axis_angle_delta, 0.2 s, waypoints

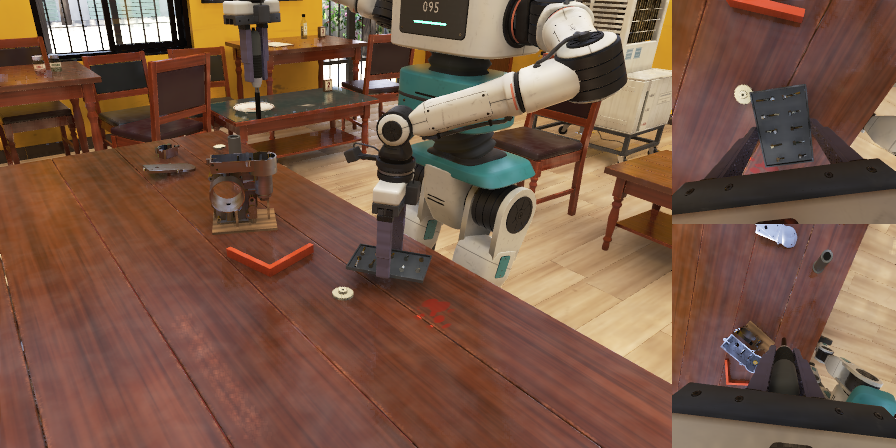R 440 -278 323, 0 0 -100, -98 -18 0, 30. L 433 227 56, 0 0 -100, -81 -58 0, 96. Base. Camera 1021 870 553, -52 -73 -44, -82 58 1

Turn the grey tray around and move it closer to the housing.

right position: -0.1 0.0 0.1; gripper: 0.0
left position: -1.0 -3.5 -0.2; rotation: -0.03 0.02 -1.00 15.0; gripper: 8.6
base: 0.0 0.0 0.0
